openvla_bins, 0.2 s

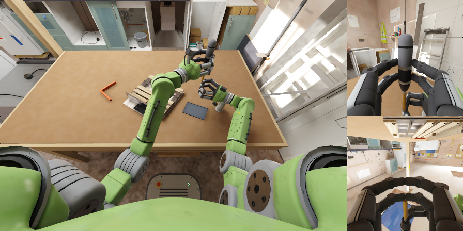R 144 -167 662, -87 -46 19, -50 74 -46, 0, tips 18 -6 129, 18 5 129, -18 6 130, -18 -7 130. L 147 -247 520, 74 -58 34, 67 64 -38, 23, tips 18 19 146, 18 -20 146, -18 -20 146, -18 19 145. Base. Head 0 58. Camera 1417, 0 -53 -85

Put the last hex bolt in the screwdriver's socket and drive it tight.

128 128 128 128 128 128 0 128 128 128 128 128 128 128 128 128 128 128 128 128 130 131 128 128 128 17 128 128 128 128 128 128 128 128 128 128 128 128 128 128 128 128 128
